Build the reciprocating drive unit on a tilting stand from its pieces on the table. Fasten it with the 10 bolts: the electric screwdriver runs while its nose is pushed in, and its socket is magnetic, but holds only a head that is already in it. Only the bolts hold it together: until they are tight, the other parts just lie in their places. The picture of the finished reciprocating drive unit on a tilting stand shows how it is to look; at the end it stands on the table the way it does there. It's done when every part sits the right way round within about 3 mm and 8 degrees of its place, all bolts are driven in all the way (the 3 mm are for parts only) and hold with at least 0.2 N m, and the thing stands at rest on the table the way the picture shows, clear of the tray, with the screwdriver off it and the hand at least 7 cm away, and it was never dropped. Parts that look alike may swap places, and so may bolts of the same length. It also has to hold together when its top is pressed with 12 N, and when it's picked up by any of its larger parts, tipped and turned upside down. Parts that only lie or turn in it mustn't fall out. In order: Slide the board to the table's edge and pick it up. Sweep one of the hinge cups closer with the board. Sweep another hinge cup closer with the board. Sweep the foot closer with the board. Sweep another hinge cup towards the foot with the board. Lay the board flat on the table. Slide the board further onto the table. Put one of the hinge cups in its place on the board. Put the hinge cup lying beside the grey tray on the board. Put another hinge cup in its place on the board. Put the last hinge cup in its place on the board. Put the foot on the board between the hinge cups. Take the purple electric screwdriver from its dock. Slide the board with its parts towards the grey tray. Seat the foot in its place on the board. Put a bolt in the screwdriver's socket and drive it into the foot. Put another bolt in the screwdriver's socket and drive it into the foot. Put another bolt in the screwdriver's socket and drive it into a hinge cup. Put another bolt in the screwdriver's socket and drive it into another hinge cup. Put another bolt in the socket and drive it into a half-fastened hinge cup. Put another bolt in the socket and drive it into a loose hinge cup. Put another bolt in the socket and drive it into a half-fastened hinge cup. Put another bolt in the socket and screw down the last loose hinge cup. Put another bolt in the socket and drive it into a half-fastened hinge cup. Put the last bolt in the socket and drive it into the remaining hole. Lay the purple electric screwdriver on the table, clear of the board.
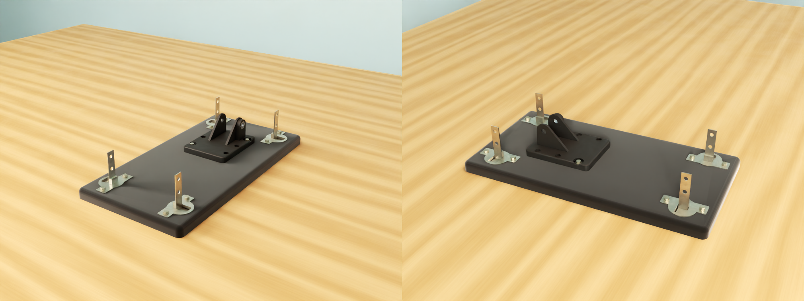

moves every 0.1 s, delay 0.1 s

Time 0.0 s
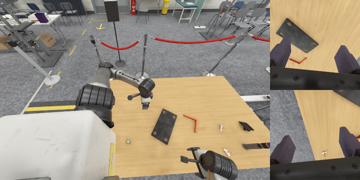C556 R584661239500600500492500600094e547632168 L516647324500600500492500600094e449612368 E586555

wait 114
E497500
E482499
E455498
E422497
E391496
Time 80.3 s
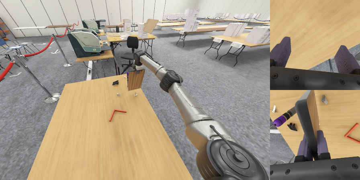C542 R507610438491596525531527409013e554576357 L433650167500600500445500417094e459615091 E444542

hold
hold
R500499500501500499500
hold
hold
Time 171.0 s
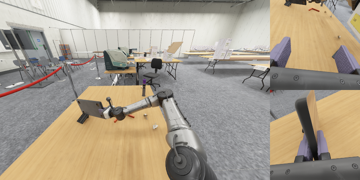C527 R431614390412520542543499590013e549577376 L435594161514509598599493486094e496627091 E419527

R505496508501501501500
R510493512501503502500
R514489515501505503500
R520484516502508503500
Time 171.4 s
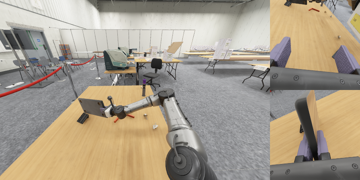C527 R434612394413520544545500589013e552574376 L435594161514509598599493486094e496627091 E419527

R524481517502511503500
R528480517502512503500
R530481517501512503500e521487494
R534481517501512503500
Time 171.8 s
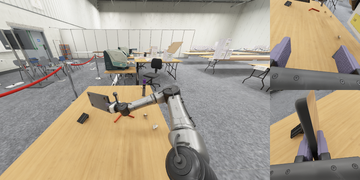C527 R443606400420518557558499582013e558569374 L435594161514509599599493486094e496627091 E419527

R537482516502513503500
R540483517503514502500e524484491
R542484517502514502500
R543483517502514502500
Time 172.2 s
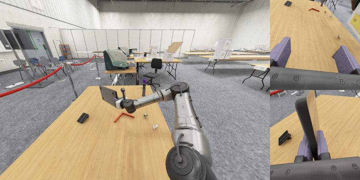C527 R460599408433516572573500568013e568562371 L435594161514509599599493486094e496627091 E419527

R543484516502514502500
R543483515503514502500e523487486
R544486514503513502500
R545487512502513501500e523488484
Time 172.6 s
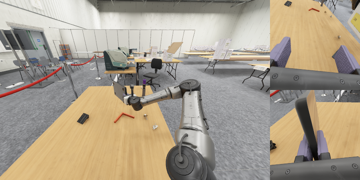C527 R481593415452515586587500549013e580555363 L435595161514509599599493486094e496628091 E419527

R546487510502513501500
R547489507503513501500
R548490504504512501500e522489481
R548492502503512501500
